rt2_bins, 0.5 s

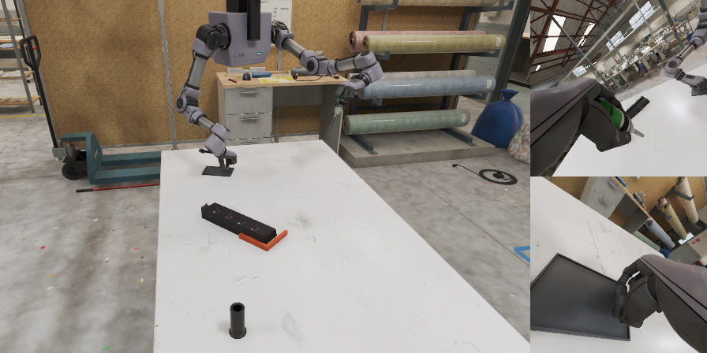R 239 -283 10, 2 12 -99, -44 89 10, 0, tips 15 40 108, 21 51 110, 5 44 65, -12 42 58, -28 40 53. L 647 46 384, -6 -44 -90, 8 89 -44, 29, tips 15 -20 124, 22 -64 125, 5 -63 124, -12 -43 56, -28 -40 51. Base. Camera 1635 -1267 831, -67 59 -45, 66 75 2

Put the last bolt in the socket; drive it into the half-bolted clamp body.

0 128 128 143 128 128 128 254 128 128 128 128 128 128 128 129 127 128 128 128 128 129 126 128 128 128 128 128 128 219 128 128 128 128 128 128 128 128 128 128 128 128 128 128 128 128 128 128
